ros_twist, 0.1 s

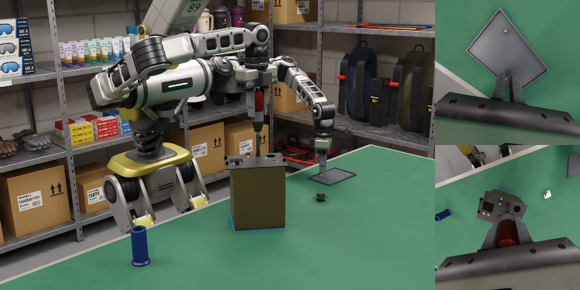R 412 46 1079, 1 0 -100, 9 100 0, 33. L 342 434 790, 0 0 -100, 52 -86 0, 10. Base. Camera 1397 -947 1420, -73 62 -30, 66 75 -4

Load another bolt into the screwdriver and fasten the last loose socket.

right_twist: {linear: {x: 0.000, y: 0.000, z: 0.000}, angular: {x: 0.00, y: 0.00, z: 0.00}}
right_gripper: {position: 0.023}
left_twist: {linear: {x: 0.000, y: 0.000, z: 0.000}, angular: {x: 0.00, y: 0.00, z: 0.00}}
left_gripper: {position: 0.010}
cmd_vel: {linear: {x: 0.000, y: 0.000}, angular: {z: 0.00}}
